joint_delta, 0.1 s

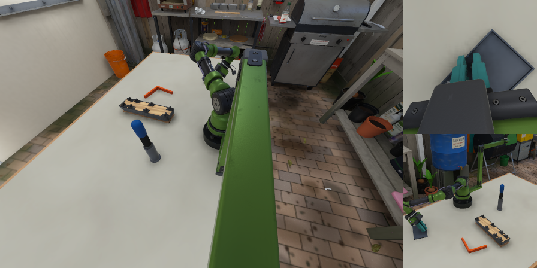R joints 52 77 -70 80 34 137 150, 117 -443 23, 50 31 -81, 51 -86 0, 13. Camera -3 427 540, 14 -60 -78, -97 -23 0

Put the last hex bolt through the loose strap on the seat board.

R499504499501505498501499
